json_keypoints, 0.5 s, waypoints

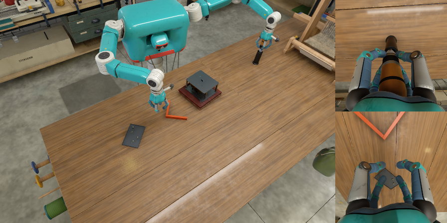R 575 -190 931, 1 6 -100, 82 -57 -2, 37, tips 0 -25 123, 25 0 123, 0 25 123, -25 0 123. L 324 707 906, 0 0 -100, 79 -61 0, 31, tips 0 22 123, 24 0 123, 0 -22 123, -21 0 122. Base. Camera 1277 -442 1845, -56 24 -79, 39 92 0
{"right": {"points": [573.6, -196.3, 1051.0, 551.5, -173.3, 931.9, 597.8, -205.7, 930.5], "thumb": [0.0, -25.0, 122.7], "index": [25.0, 0.0, 123.0], "middle": [0.0, 25.0, 123.2], "ring": [-24.7, 0.0, 122.9]}, "left": {"points": [323.8, 707.2, 1025.6, 344.5, 691.2, 905.7, 303.8, 722.6, 905.5], "thumb": [0.0, 22.3, 122.8], "index": [23.8, 0.0, 122.9], "middle": [0.0, -22.5, 122.8], "ring": [-21.4, 0.0, 122.4]}, "base": [0.0, 0.0, 0.000]}

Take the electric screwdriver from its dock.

{"right": {"points": [573.6, -197.4, 1051.5, 551.3, -174.7, 932.4, 598.0, -206.4, 931.0], "thumb": [0.0, -24.3, 122.7], "index": [24.6, 0.0, 123.0], "middle": [0.0, 25.1, 123.1], "ring": [-24.5, 0.0, 122.9]}, "left": {"points": [323.7, 707.0, 1025.9, 337.5, 696.5, 906.0, 310.7, 717.1, 905.9], "thumb": [0.0, -0.3, 109.8], "index": [-8.1, 0.0, 103.0], "middle": [0.0, 8.5, 102.8], "ring": [8.1, 0.0, 104.4]}, "base": [-0.3, 0.0, 0.000]}
